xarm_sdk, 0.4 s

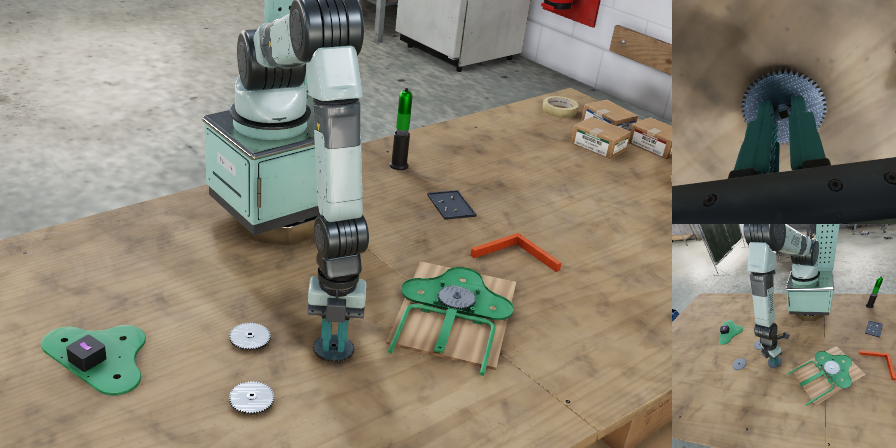R 424 -153 783, 0 0 -100, 61 79 0, 15. Camera 1353 -860 1736, -68 51 -52, 57 82 5
arm.set_servo_cartesian([423.6, -152.9, 782.6, -180.0, -0.1, 142.4])
arm.set_gripper_position(137)

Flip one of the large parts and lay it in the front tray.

arm.set_servo_cartesian([412.0, -100.3, 816.8, -180.0, 0.0, 137.2])
arm.set_gripper_position(100)
